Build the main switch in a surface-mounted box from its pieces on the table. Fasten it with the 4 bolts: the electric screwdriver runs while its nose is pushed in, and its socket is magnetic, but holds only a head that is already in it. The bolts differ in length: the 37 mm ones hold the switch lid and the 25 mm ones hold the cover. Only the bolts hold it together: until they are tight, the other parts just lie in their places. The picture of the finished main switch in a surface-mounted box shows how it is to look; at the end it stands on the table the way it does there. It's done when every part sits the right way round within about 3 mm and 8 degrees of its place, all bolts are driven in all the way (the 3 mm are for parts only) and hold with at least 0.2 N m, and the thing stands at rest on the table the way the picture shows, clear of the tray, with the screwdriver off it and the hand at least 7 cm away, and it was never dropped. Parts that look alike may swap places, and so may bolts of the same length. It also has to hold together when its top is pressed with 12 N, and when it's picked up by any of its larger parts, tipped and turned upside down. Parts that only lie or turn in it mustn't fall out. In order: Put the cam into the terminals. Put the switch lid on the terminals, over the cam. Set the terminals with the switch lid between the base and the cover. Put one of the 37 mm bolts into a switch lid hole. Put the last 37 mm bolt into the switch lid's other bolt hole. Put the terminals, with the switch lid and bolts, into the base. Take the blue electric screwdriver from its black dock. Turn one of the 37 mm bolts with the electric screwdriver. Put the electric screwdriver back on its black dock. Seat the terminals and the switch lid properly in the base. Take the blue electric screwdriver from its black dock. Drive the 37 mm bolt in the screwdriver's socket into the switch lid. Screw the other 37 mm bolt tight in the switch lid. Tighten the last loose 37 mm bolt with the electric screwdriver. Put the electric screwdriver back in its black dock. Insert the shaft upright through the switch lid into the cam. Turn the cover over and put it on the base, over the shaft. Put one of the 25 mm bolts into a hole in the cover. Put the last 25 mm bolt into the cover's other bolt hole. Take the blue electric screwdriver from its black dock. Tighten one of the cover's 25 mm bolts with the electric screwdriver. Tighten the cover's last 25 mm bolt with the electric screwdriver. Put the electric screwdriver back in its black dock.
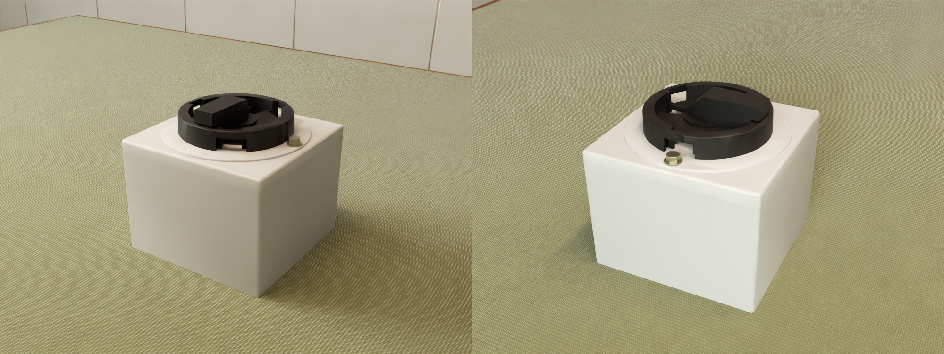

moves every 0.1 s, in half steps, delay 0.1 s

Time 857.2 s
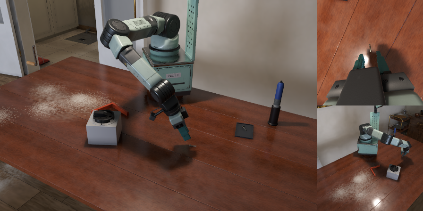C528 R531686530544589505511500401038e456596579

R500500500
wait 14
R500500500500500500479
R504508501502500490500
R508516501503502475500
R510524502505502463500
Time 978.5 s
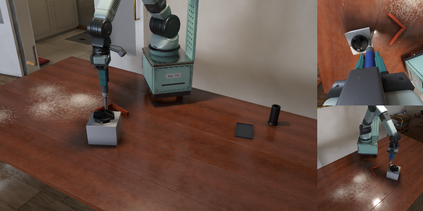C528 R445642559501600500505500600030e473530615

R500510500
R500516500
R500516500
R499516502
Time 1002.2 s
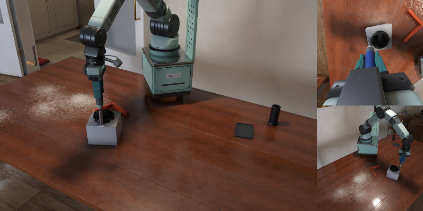C528 R444642533501600501504499600030e475543596

R500518500
R501518498
R501518498
R500520500
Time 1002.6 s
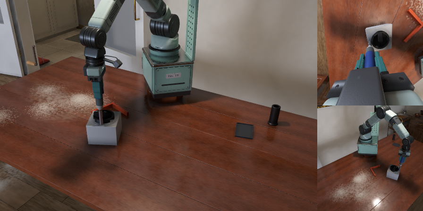C528 R444643533501600501504499600030e474543596

R500522500
hold
hold
R502522501
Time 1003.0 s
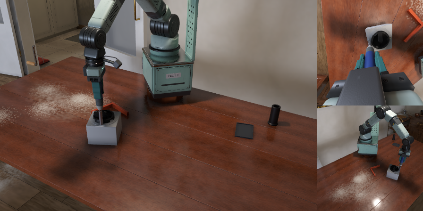C528 R444643533501600501504499600030e474543596

hold
R500522500
R500522500
hold
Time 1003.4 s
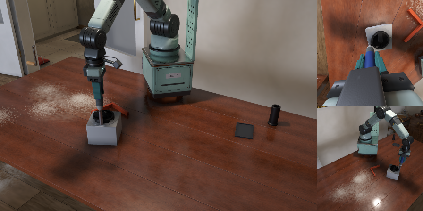C528 R444643533501600501503499600030e474543596

R503522499
hold
hold
R502524501
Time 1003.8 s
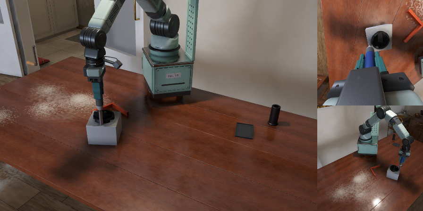C528 R444643533500600501504498600030e474543595

hold
hold
R503522499
hold
hold
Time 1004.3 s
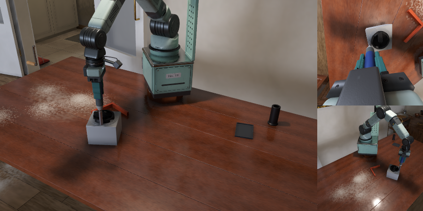C528 R444643533500600501504499600030e474543595

hold
hold
Re505506491
R502496501
R503452499
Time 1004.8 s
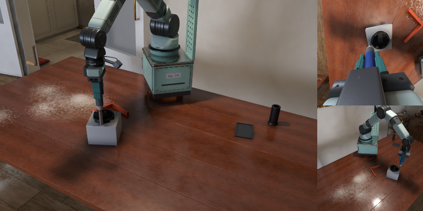C528 R444643533500600501504499600030e476543595

R503440499
R501458498
hold
R500498500
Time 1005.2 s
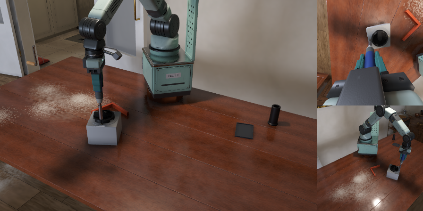C528 R444635533501600500504500600030e477540598

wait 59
Re479502510
Re462504518
Re454506521
Re456508520
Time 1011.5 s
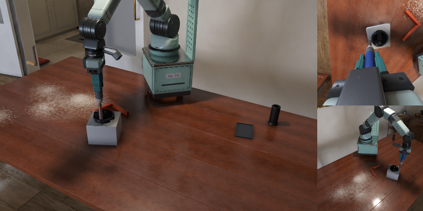C528 R444635533501600500504500600030e471540601

Re454510521
Re455512520
Re455516520
Re453520519
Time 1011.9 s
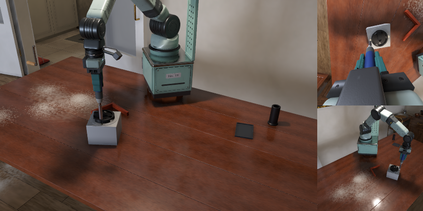C528 R444635533501600500504500600030e462543605

Re453522519
Re453526517
Re453530517
Re451534516
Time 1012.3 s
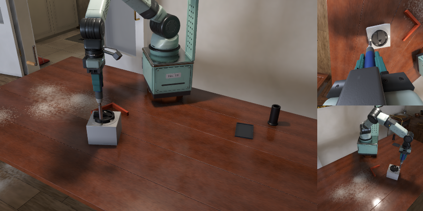C528 R444635533500600500504500600030e452548609

Re451540516
Re452542514
Re455546511
R516492504500496500500e468532512
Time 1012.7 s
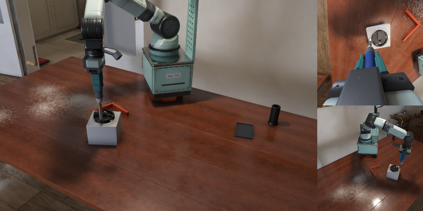C528 R444635533500600500504500600030e442556612

R537484509500492500500
R567478516500484500500
R590478522501474498500e518468509
R604482525501470498500
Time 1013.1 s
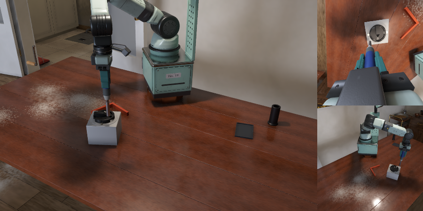C528 R456632536501600500493500600030e443554614

R609484527501468498500e520474503
R609488527501468498500
R607492528499470497500e522480493
R609494527498472499500
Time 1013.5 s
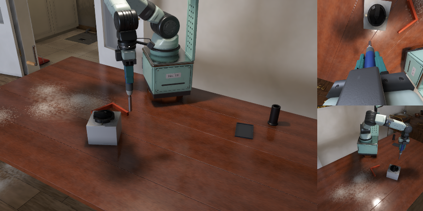C528 R479629541502600500470501596030e447549614

R607494527500474500500e528484482
R607494527501474498500
R607496528501474498500e531490473
R611496528500472500500
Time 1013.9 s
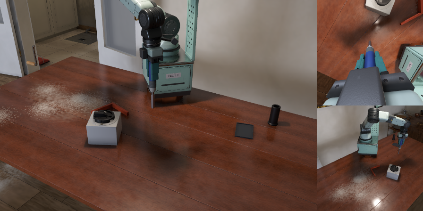C528 R499629546502600500455501589030e452546611

R607498527500474500500e540494466
R607498527501474498500
R609500527501474498500e547500460
R607498527499476497500
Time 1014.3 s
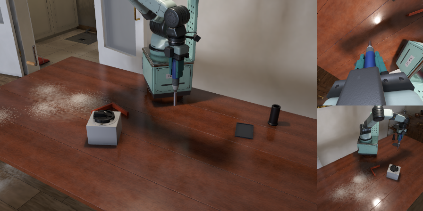C528 R524629553502600500437501577030e464544602

R607498527498476499500e556502459
R607498528500474500500
R605500528501474498500
R607500527499474497500e569510457
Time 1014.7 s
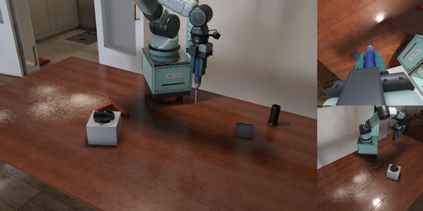C528 R547629558502600500423501564030e477544593

R606502526498476499500
R609504529500474500500
R607502527501474498500e581518464
R611502528499474497500
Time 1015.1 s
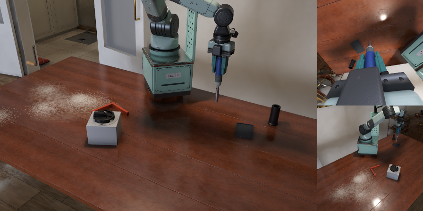C528 R570629564502600501413502549030e493547585

R609504527498474499500e588526468
R609506527498474499500
R611506528501472498500
R607508528499472497500e595532486
